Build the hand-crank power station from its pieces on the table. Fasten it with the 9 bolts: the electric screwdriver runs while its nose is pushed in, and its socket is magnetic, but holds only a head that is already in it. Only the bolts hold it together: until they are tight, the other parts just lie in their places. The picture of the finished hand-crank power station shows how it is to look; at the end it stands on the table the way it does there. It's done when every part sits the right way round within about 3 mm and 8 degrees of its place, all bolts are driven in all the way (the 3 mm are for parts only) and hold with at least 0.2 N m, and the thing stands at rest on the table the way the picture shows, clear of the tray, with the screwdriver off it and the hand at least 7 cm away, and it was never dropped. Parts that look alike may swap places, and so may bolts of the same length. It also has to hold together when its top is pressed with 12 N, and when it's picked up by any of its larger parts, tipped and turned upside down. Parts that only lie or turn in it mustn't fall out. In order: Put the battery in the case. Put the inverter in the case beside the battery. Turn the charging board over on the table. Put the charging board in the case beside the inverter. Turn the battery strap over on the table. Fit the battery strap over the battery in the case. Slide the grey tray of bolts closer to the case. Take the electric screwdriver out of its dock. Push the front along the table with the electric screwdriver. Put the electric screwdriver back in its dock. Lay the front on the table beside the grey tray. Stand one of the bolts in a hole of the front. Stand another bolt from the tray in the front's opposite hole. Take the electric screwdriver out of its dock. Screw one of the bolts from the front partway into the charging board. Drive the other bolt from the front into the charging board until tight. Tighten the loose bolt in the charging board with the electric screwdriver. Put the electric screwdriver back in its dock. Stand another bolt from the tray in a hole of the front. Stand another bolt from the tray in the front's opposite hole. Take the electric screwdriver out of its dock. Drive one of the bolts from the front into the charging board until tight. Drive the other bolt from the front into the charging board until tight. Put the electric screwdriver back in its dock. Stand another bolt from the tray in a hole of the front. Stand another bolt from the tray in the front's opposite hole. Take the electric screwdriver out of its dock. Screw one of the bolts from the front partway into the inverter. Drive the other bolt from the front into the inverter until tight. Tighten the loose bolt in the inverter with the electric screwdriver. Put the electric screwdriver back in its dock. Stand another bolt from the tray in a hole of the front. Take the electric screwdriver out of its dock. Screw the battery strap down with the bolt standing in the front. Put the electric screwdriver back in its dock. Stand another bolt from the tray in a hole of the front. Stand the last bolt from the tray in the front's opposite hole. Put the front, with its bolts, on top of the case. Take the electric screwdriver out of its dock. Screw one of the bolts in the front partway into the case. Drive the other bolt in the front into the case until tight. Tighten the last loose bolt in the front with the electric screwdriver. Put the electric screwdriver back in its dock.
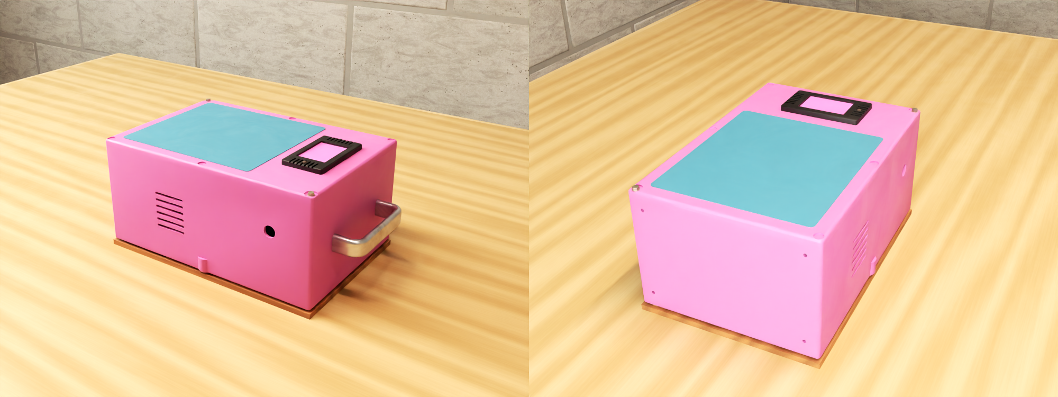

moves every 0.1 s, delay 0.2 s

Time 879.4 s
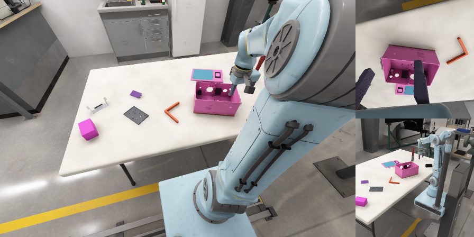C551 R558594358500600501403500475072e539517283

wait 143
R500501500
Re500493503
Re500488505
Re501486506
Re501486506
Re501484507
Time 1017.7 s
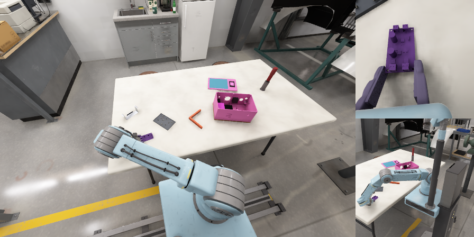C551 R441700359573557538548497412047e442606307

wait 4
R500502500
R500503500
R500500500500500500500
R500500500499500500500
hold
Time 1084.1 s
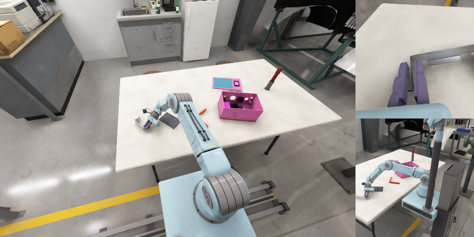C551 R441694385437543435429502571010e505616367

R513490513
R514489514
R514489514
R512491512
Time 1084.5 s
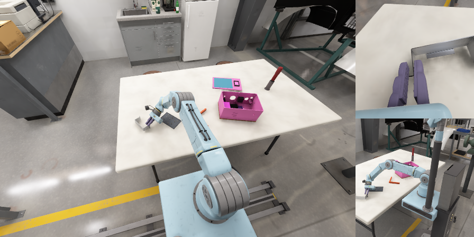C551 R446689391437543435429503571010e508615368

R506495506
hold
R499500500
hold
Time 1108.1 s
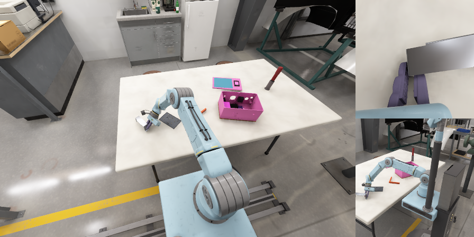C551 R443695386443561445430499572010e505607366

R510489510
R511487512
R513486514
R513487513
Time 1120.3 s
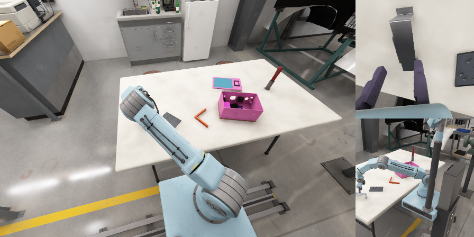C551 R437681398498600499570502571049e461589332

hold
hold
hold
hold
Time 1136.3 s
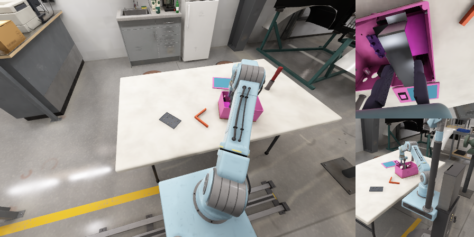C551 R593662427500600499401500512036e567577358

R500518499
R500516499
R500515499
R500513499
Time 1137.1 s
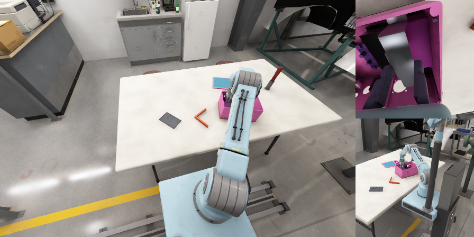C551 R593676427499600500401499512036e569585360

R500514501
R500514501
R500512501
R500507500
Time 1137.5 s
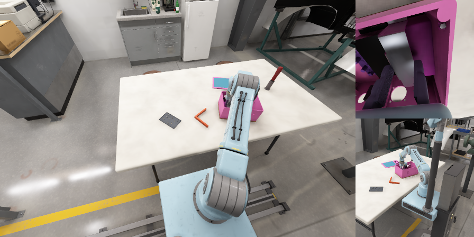C551 R593682427499600500401499512036e570589362

hold
hold
hold
hold
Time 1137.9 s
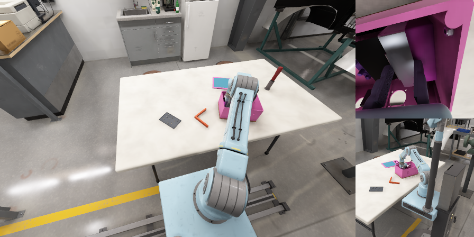C551 R593684427499600500401499512036e570590362

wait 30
R499500500
R499501500
hold
R501501500
R501501500
R500502500
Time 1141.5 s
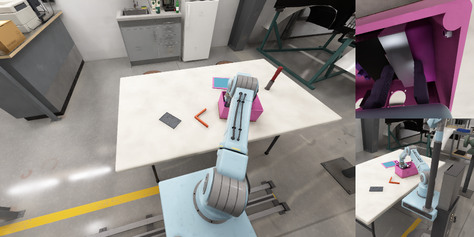C551 R593684427499600500401499512036e570590362

hold
R500500500
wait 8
R500500500500500500514
R500500499500500500508
hold
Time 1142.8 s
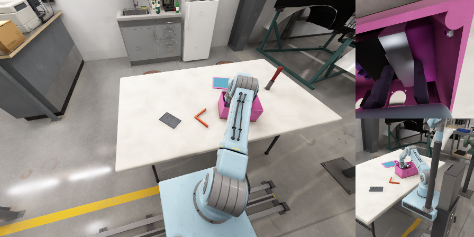C551 R593684427499600500401499512039e570590362

R500500500
R500499501
R500496500
R500492500
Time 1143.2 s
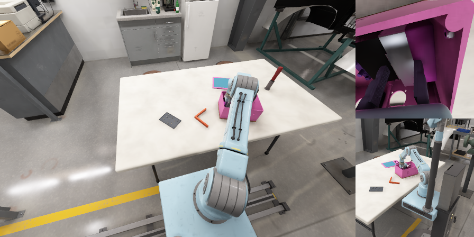C551 R593684427499600500401499512044e570590362

R500489499
R499487499
R499487500
R500489501
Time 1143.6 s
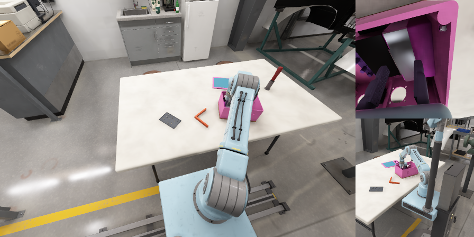C551 R593680427499600500401499512044e569587361

R500494501
hold
hold
hold
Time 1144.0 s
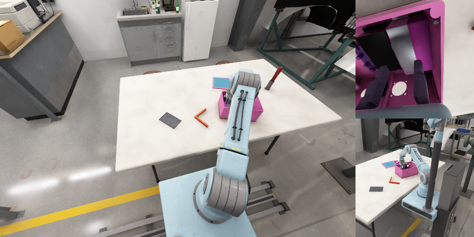C551 R593677427499600500401499512044e569585361

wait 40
R500492500
R499480500500500500503
R494467498500501500500
R485461495500503500490
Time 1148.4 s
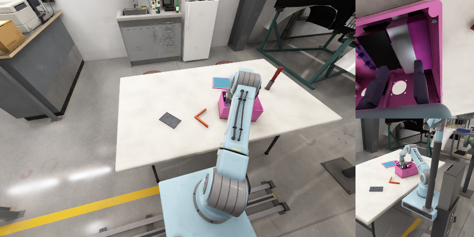C551 R593673427499600500401499512048e569583360

R473463490500504499500
R461471486500506500489
R453482485499507500500
R449491484499508500496
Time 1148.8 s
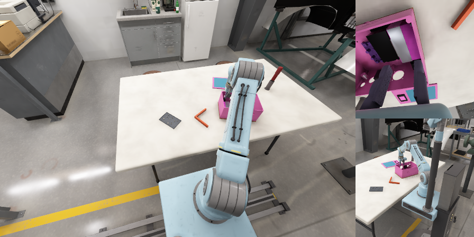C551 R579657422499600500402499519034e561567355

R447497483500508500500
R448499482500508500496
R448500483500508500500
R448500483500508500495
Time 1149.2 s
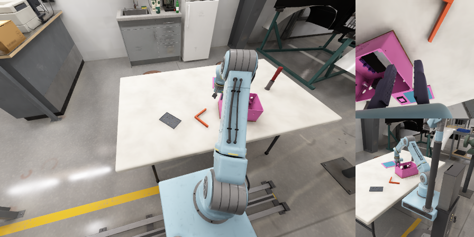C551 R557656415500600500405499531026e547557351

R448500483500508500500
R447501483499508500495
R446500483499508500500
R447499483500508500495
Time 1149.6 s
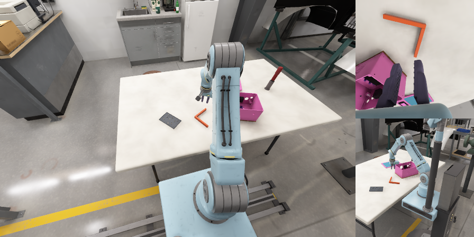C551 R537656409500600500409499541019e532551347

R448500483500508500500
R451504483500508499497
R452513483500507500500
R457523484500506500500
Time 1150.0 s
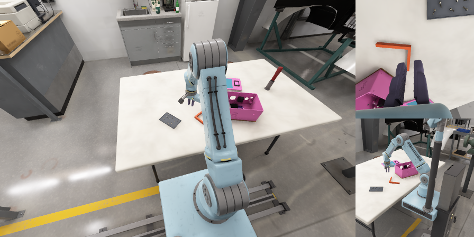C551 R514656401500600501415500552012e517549342

R469536488500505500500
R482547493500503500500
R493551497
R498551500500501500503
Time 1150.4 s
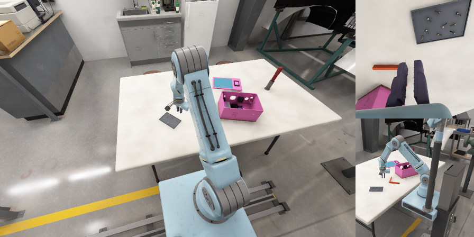C551 R500671396500600501419500558012e507556346

R499543500
R499532500500500500495
R500518501
R500508501
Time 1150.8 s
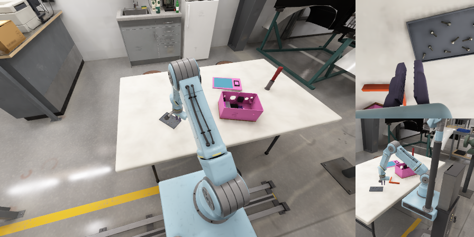C551 R499689396500600500419500559012e505569353

hold
hold
hold
hold
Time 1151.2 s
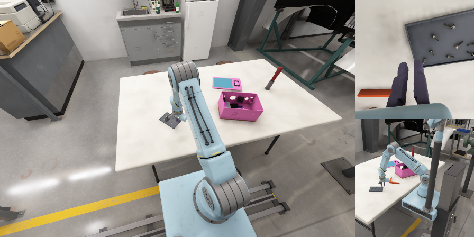C551 R499691396500600501419500559011e505570354

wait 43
R500502500
R501504500
R501506500
R500505501
R500505501
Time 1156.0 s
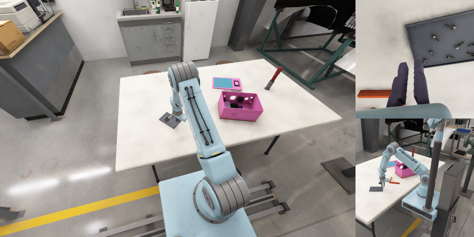C551 R500693396500600500419500559011e505571355

R500505500
R501506500500501500500
R500506500
R501505500
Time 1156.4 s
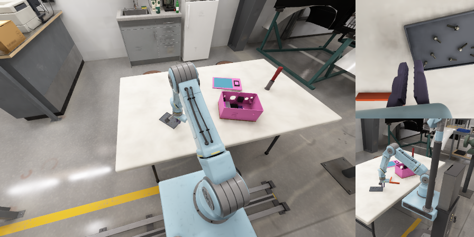C551 R500695396500600501419500559011e505573356

R500505500
R500505500
R500506500
R500506500
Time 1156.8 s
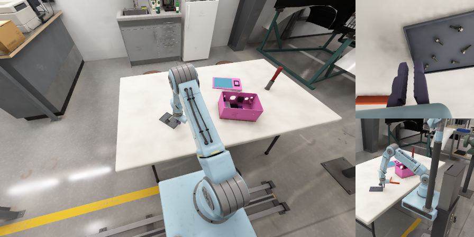C551 R500697396500600500420500560011e505575357

R500506500
R500505501
hold
R500502500
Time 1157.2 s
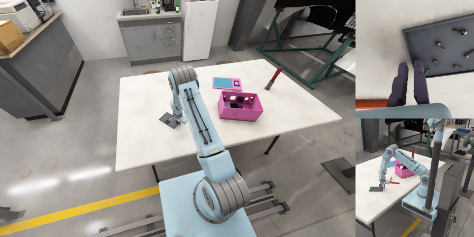C551 R500700396500600500420500560011e504577358

R500502500
R500502500500501500500
R500500500500500500500
hold
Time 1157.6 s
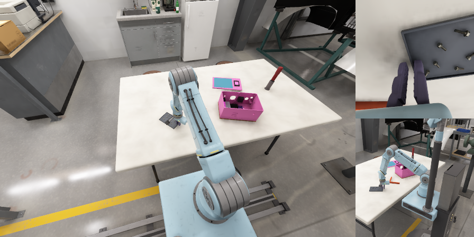C551 R500701397500600500420500560011e504578358

hold
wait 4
R500500500500501500489
hold
hold
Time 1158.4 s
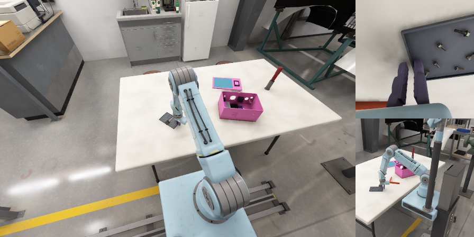C551 R500701397500600500420500560011e504578358

R499500501
hold
hold
hold
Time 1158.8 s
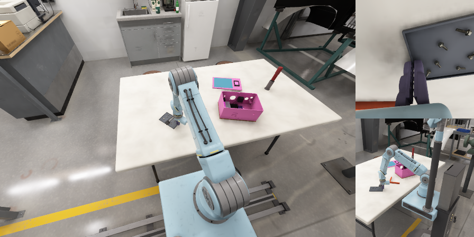C551 R500701396501600500420500560003e504578358

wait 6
R500500501
R502501499
R505501498
R508501495
R512501493
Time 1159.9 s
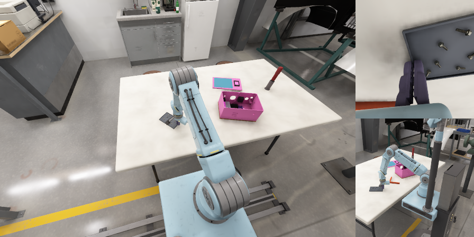C551 R501701396500600501420499560002e505577358

R515501491
R517501490
R521501487
R523501486
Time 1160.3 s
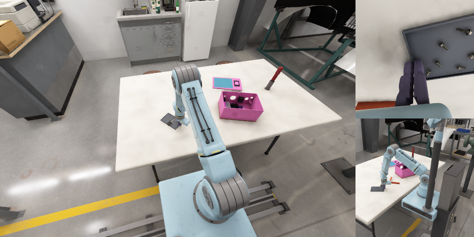C551 R506701393500600501420499560002e509575358

R523501485499500500500
R522501486
R522502486
R520502488
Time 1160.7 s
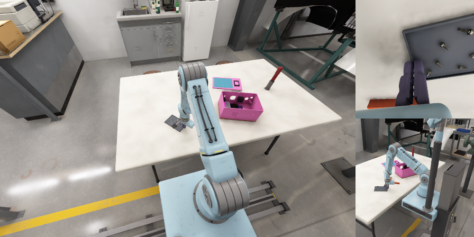C551 R513701388500600501420499560002e515573359

R517502489
R514502491
R512502492
R510501493
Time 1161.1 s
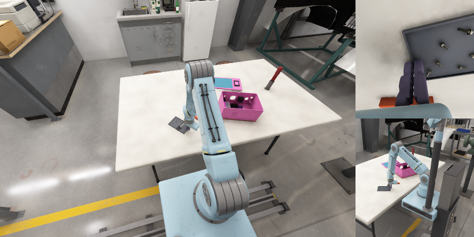C551 R520701384500600502420499560002e521572359

R508501494
R506501496
hold
hold
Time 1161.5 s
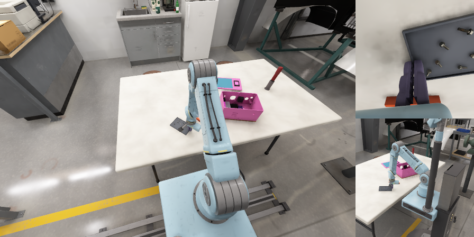C551 R522701383500600501420499560002e523571359

hold
hold
R503502498499500499514
R503502498499500499505
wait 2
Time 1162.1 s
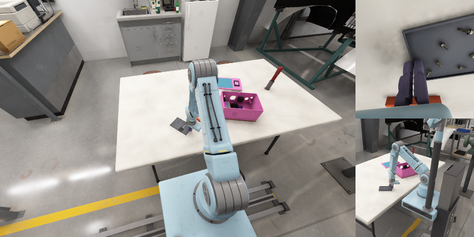C551 R522701383500600501420499560018e523571359

R503501498
R502501499
R501500500
R500497500
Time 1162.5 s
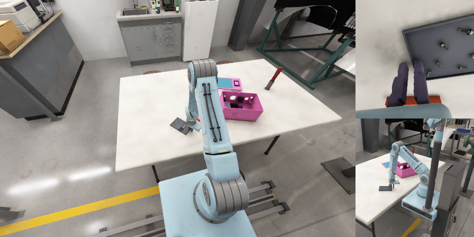C551 R522701383500600501420499560011e523571359

R500493500
R500489500
R500487500
R500485500
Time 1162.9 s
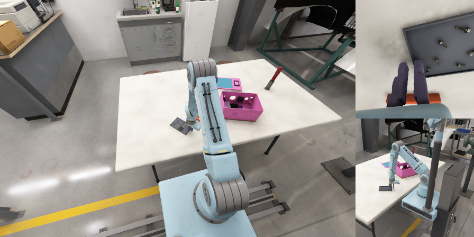C551 R522698383500600500420500560011e522569358

R500485500
R500490500
hold
hold
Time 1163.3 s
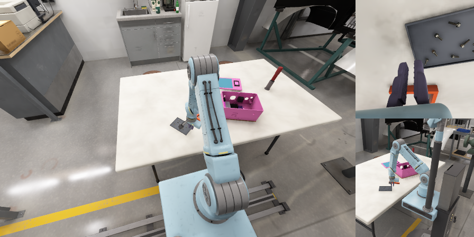C551 R522692383500600500420500560011e522564355

hold
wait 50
R501497503501496500505
R504492509501489500500
R507486515502481499500
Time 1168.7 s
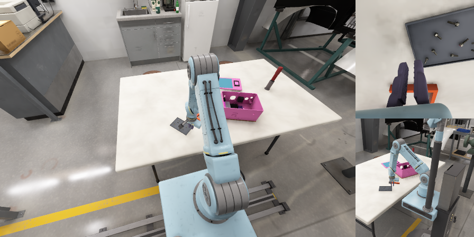C551 R522692383500600501419500558011e522564355

R511481520502474498500
R512478523502469497507
R513477525502468497500
R512476526502467497503e512491495
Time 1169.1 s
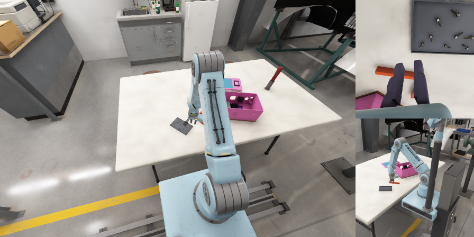C551 R527683393503600504402502519018e526560353

R512476526502467496500
R511477525502467496504
R510478524501468496500
R510478525501468495503
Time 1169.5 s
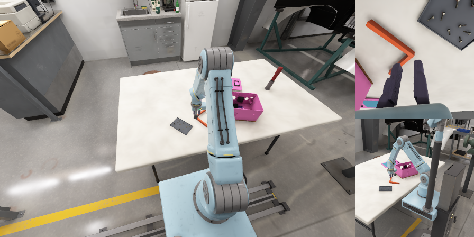C551 R532674402505600508403507476023e532556351

R511477525501468494500
R512477524501468494504
R511477525501467494500
R511478525500467494503
